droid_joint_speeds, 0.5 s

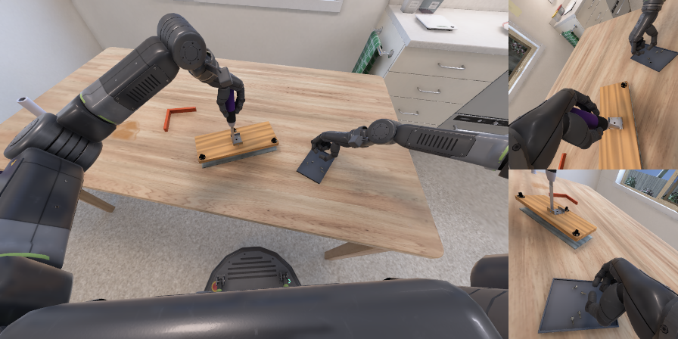R joints 97 66 -119 98 115 -25 -12, 482 -270 35, -13 28 -95, 87 49 2, 2, tips 17 35 106, 18 59 107, 6 43 74, -10 40 66, -22 39 60. L joints 83 25 -64 90 70 -79 10, 547 39 204, -2 10 -100, -66 74 8, 23, tips 16 -27 124, 24 -64 125, 6 -66 125, -10 -41 58, -21 -41 51. Torso joints 242. Base. Head -3 53. Camera 108 -6 556, 53 -3 -85, -6 -100 0

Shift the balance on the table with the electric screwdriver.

[0.00, 0.00, 0.00, 0.00, 0.00, 0.00, 0.00, 0.99, 0.000, 0.000, 0.000, 0.000, 0.000, 0.000, 0.000, 0.000, 0.000, 0.000, 0.000, 0.000, 0.000, 0.000, 0.000, 0.01, -0.03, 0.00, -0.10, 0.01, 0.01, -0.06, 0.92, 0.000, 0.000, 0.000, 0.000, 0.000, 0.000, 0.000, 0.000, 0.000, -0.002, -0.001, -0.002, 0.000, 0.000, 0.000, 0.000, 0.000, 0.000, 0.000, 0.00, 0.00]
